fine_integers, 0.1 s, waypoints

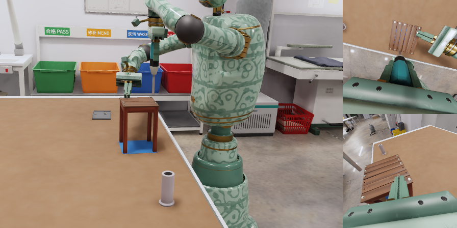R 467 91 214, 15 86 -49, 99 -17 1, 2. L 367 162 384, 0 0 -100, 2 -100 0, 34. Base. Camera 620 1620 588, -21 -94 -28, -98 21 5
46657,9074,21400,-17308,-14688,-10225,171,36688,16213,38384,31373,279,-12,3416,0,0,0

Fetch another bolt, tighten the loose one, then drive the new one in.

46690,9059,20980,-17409,-14694,-10108,47,36022,16265,38441,31377,237,30,0,1,8,3
